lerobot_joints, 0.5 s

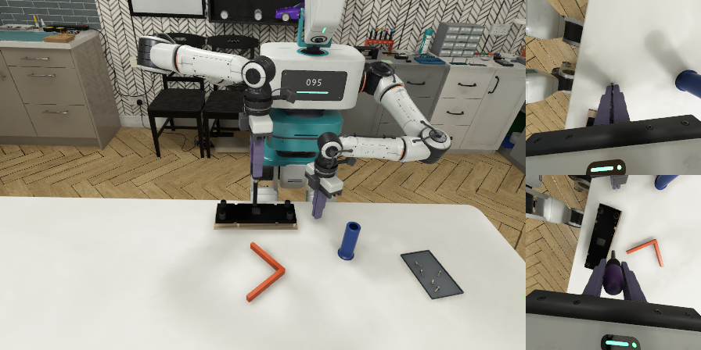R joints 120 44 -103 111 -68 90 -35, 402 -180 242, 1 0 -100, 99 17 1, 31. L joints 70 20 -88 112 71 -92 26, 345 27 24, 1 0 -100, 91 43 1, 3. Torso joints 315. Base. Camera 1098 -203 718, -81 5 -58, 3 100 4
{"right_j1.pos": 119.8, "right_j2.pos": 44.4, "right_j3.pos": -103.0, "right_j4.pos": 111.5, "right_j5.pos": -67.6, "right_j6.pos": 90.1, "right_j7.pos": -35.0, "right_grip.pos": 24, "left_j1.pos": 70.1, "left_j2.pos": 20.0, "left_j3.pos": -88.2, "left_j4.pos": 111.6, "left_j5.pos": 70.7, "left_j6.pos": -92.0, "left_j7.pos": 26.1, "left_grip.pos": 2, "t1.pos": 315.4, "forward.pos": 0.0, "left.pos": 0.0, "turn_left.pos": 0.0}

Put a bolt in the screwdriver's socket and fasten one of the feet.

{"right_j1.pos": 119.8, "right_j2.pos": 44.3, "right_j3.pos": -102.9, "right_j4.pos": 111.4, "right_j5.pos": -67.4, "right_j6.pos": 90.3, "right_j7.pos": -35.2, "right_grip.pos": 16, "left_j1.pos": 68.7, "left_j2.pos": 28.2, "left_j3.pos": -78.9, "left_j4.pos": 121.2, "left_j5.pos": 71.9, "left_j6.pos": -89.5, "left_j7.pos": 47.8, "left_grip.pos": 0, "t1.pos": 315.4, "forward.pos": 0.0, "left.pos": 0.0, "turn_left.pos": 0.0}
